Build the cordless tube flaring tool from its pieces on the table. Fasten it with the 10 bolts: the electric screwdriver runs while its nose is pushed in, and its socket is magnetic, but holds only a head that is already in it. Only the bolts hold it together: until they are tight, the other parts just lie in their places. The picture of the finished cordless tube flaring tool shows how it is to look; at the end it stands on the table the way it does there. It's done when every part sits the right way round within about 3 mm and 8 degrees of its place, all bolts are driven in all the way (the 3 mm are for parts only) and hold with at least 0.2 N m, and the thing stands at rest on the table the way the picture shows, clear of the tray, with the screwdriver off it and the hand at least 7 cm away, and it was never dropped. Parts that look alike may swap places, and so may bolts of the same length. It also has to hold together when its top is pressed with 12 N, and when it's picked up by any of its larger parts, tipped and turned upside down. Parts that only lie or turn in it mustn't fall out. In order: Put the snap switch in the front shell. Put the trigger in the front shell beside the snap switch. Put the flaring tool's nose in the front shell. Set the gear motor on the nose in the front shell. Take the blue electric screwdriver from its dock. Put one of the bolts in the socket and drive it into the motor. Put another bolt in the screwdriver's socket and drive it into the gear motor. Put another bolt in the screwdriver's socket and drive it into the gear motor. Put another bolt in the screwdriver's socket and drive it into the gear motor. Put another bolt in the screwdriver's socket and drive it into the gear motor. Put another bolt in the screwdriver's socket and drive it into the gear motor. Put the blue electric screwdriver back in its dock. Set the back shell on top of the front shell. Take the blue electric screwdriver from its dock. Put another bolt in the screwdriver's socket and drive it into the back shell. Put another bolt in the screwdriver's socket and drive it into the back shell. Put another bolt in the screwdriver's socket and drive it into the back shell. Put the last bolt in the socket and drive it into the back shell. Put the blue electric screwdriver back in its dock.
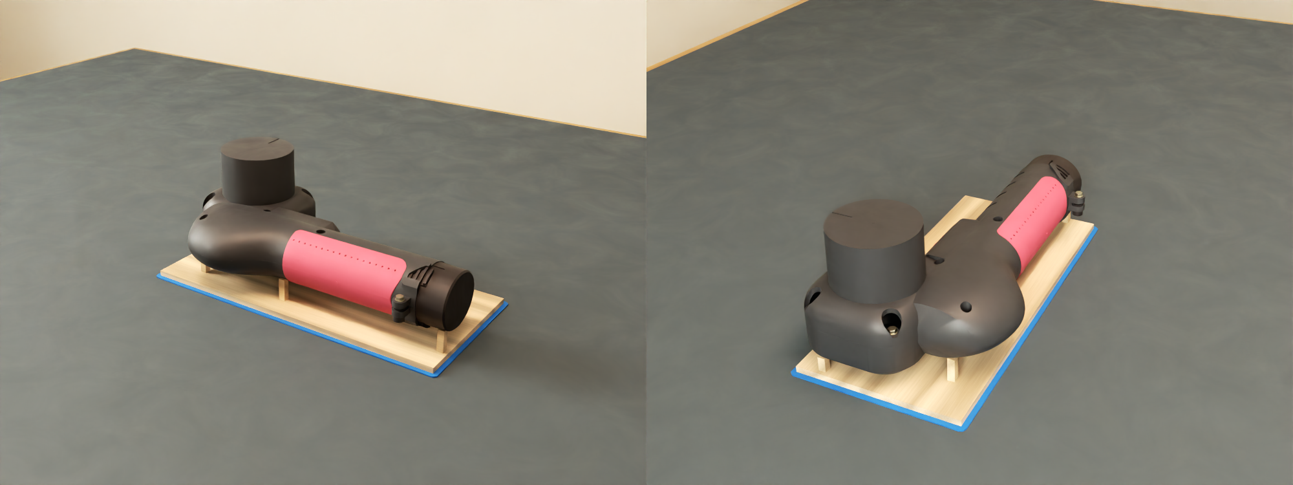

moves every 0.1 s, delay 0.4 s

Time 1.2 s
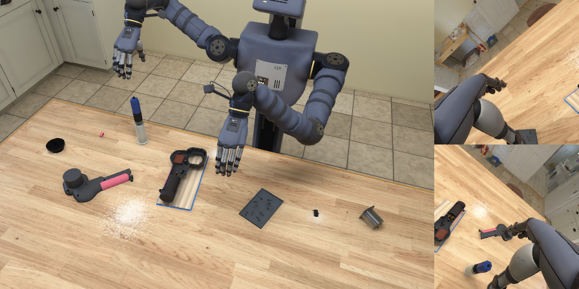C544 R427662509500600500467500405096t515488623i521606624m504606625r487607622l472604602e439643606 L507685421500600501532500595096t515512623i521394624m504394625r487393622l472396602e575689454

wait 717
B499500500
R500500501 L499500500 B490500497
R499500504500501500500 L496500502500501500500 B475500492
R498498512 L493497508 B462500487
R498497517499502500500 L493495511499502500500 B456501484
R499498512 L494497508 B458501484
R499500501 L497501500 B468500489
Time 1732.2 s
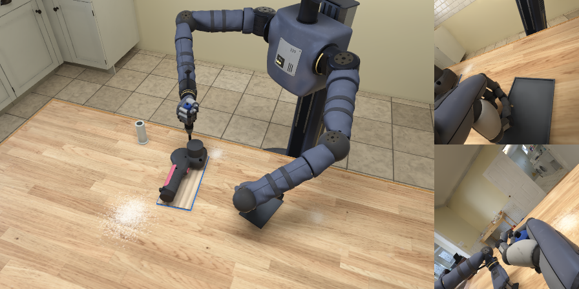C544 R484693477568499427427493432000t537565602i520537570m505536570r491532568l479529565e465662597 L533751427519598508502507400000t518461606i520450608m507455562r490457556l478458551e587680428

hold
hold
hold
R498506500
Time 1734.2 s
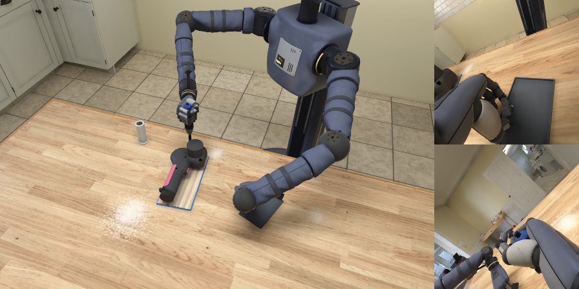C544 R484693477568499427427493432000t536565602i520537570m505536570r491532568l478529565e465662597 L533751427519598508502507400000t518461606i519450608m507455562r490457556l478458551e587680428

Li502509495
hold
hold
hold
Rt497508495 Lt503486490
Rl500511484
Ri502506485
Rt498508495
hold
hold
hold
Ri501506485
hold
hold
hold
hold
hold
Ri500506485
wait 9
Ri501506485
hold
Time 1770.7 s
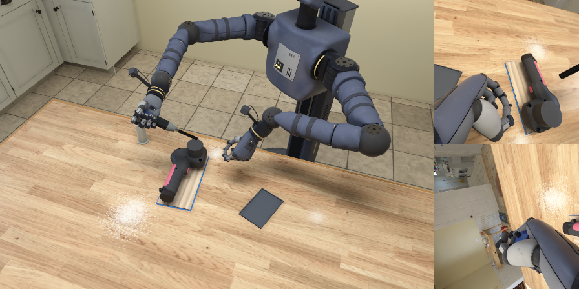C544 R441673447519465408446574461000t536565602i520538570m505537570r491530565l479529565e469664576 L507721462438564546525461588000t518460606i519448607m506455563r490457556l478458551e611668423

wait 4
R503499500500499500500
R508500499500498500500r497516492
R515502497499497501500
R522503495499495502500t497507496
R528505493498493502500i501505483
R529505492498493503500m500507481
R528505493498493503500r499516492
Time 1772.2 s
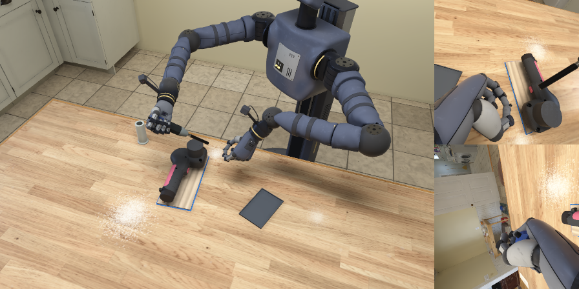C544 R456675443531463413447570451000t536565602i520538570m505536570r490530565l479529565e469672575 L507721462438564546525461588000t518460606i519448607m506455563r490457556l478458551e611668423

R509503501
R505502502
hold
hold
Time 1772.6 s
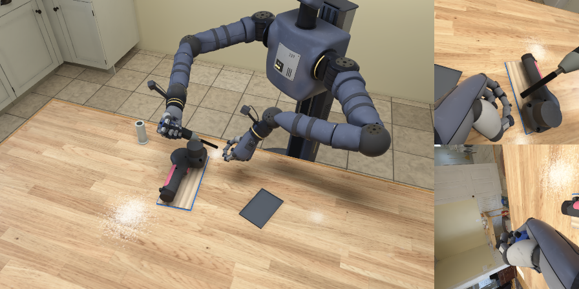C544 R466679442537461416449567446000t536565602i520538570m505536570r491530565l479529565e470674574 L507721462438564546525461588000t518460606i519448607m506455563r490457556l478458551e611668423

hold
hold
hold
R500499500501500500500
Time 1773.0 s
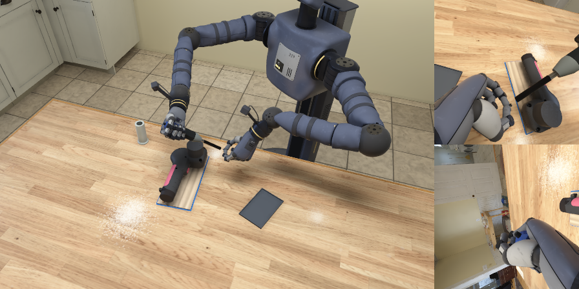C544 R467680442537461416449567446000t536565602i520538570m505536570r491530565l479529565e470669573 L507721462438564546525461588000t518460606i519448607m506455563r490457556l478458551e611668423

hold
hold
Lt502489494
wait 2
Lt501487492i502511494
Rt498507495
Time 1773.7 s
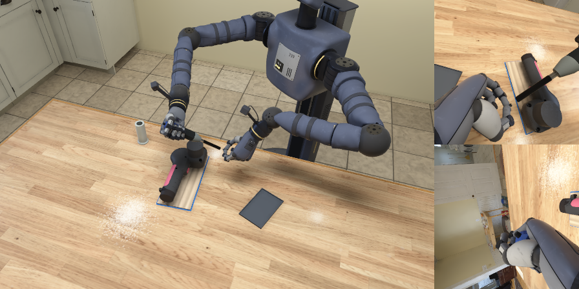C544 R467680442537461416449567446000t536565602i520538570m505536570r491530565l479529565e470669573 L507721462438564546525461588000t518460606i519448607m506455563r490457556l478458551e611668423

Li502511493
Lt501486492i502512493
Li502512492
Rt498507496
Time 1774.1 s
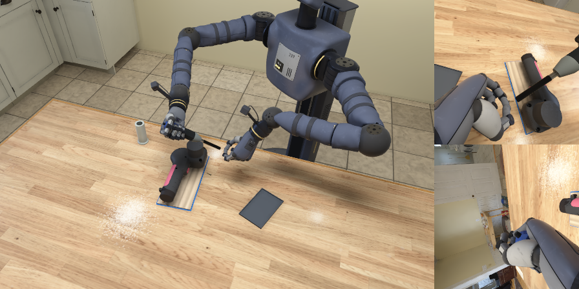C544 R467680442537461416449567446000t536565602i520538570m505536570r491530565l479529565e470669573 L507721462438564546525461588000t519459606i520450607m506455563r490457556l478458551e611668423

Lt501488492i502510493
Ll500500501
hold
Lm500500501
Rl501510483
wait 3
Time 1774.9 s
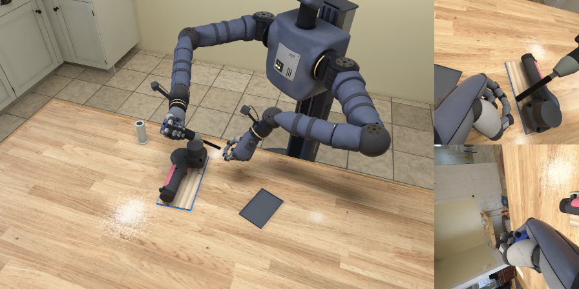C544 R467680442537461416449567446000t536565602i520538570m505536570r491530565l479529565e470669573 L507721462438564546525461588000t518459606i519450607m506455564r490457556l478458551e611668423

hold
Rl500510483
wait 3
Rl499510483
L498499499
L495498498
L495497498
L497497500
L498497501
L498497500
L498497499
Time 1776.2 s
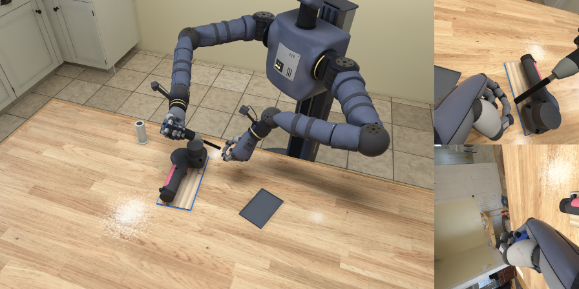C544 R467680442537461416449567446000t536565602i520538570m505536570r491530565l478529565e470669573 L505721462438564546525461588000t518459606i519450607m506455564r490457556l478458551e611668423

hold
L499499501498498500500
Rt498507496 L500499501496497500500
L500499501500501500500
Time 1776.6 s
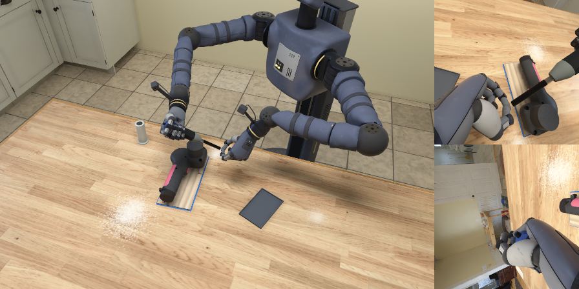C544 R467680442537461416449567446000t536565602i520538570m505536570r491530565l478529565e470669573 L504720461438564546525461588000t518459606i519450607m506455564r490457556l478458551e609668423

L500500501507505501500
R501499500 L501500500504503501500
L501501500497498500500
L500500501495496499500
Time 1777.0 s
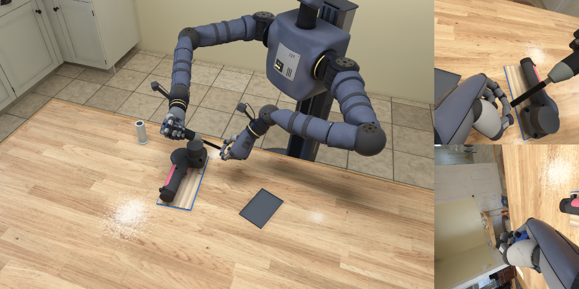C544 R467680443537461416449567446000t536565602i520538570m505536570r491530565l478529565e470669573 L504719461438565544524462589000t518459606i519450607m506455564r490457556l478458551e608668423

L499500501496497499500
L500499500502501500500
L501499500508506501500
L501499499504504501500
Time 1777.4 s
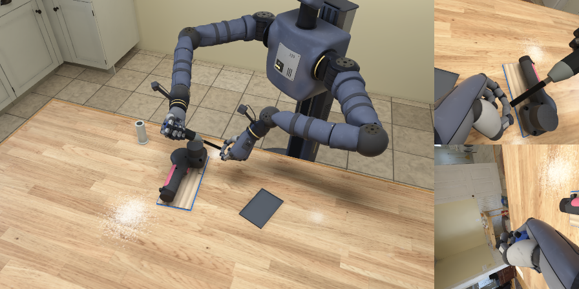C544 R467680442537461416449567446000t536565602i520538570m505536570r491530565l478529565e470669573 L504720461437564544524462589000t518459606i519450607m506455564r490457556l478458551e608668423

L500499500497498500500
Rr498515492 L499499502
hold
L500499500499499500500
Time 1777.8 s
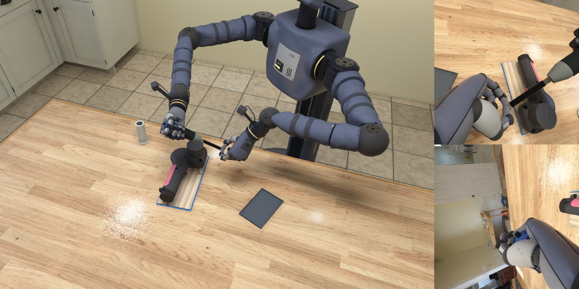C544 R467680442537461416448567446000t536565602i520538570m505536570r491530565l478529565e470669573 L504719461439562549528458587000t518459606i519450607m506455564r490457556l478458551e611668423

hold
L500499500500500500500
hold
hold
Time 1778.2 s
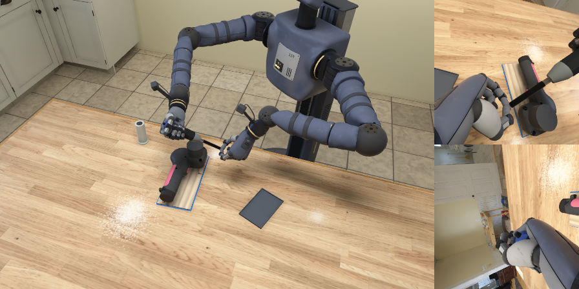C544 R467680443537461416449567446000t536565602i520538570m505536570r491530565l478529565e470669573 L503719461438564545525461589000t518459606i519450607m506455564r490457556l478458551e609668423

Rl500510482
hold
hold
hold
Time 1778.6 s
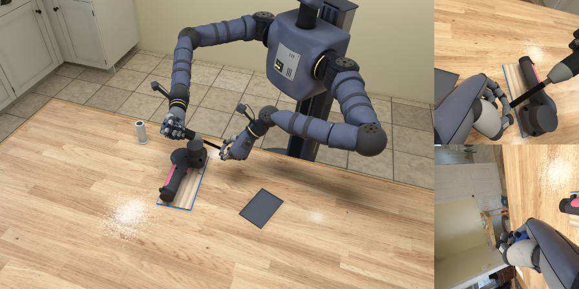C544 R467680443537461416448567446000t536565602i520538570m505536570r491530565l478529565e470669574 L503719461438564545525461589000t518459606i519450607m506455564r490457556l478458551e609668423

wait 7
Rl500510483 L502500501
Rr498516492 L503501501
L505503501
L506504501
L504503501
hold
